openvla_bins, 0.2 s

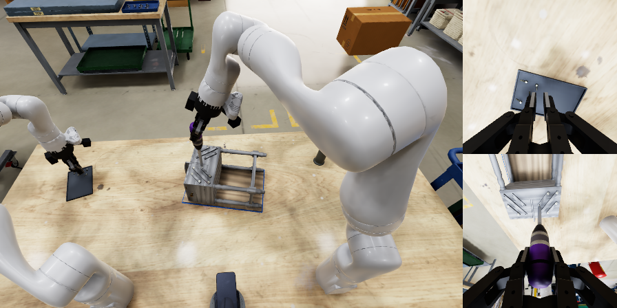R -102 -68 688, -38 52 76, -19 76 -62, 33. L -615 57 933, 2 64 77, 61 60 -52, 12. Camera 821, 0 -63 -77

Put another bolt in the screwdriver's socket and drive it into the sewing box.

128 128 128 128 128 128 65 125 131 133 129 126 129 36
